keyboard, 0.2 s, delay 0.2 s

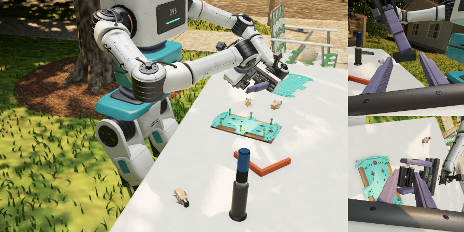R 234 451 1113, 14 64 76, 72 -59 36, 33. L 241 470 1125, -73 -9 -67, -62 -31 72, 64. Base. Camera 658, -1 47 88, 100 1 0

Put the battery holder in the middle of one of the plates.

R> x10 L> d5 f1 w5
